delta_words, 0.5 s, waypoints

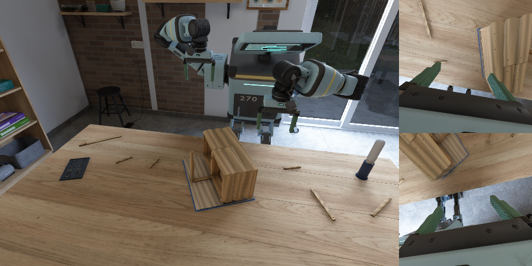R -2 326 976, 0 100 0, -98 0 21, 110. L 285 429 701, 0 100 0, -98 0 21, 110. Base. Camera 1468, 0 54 84, 100 0 0

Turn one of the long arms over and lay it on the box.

L right 12 up 4 near 7
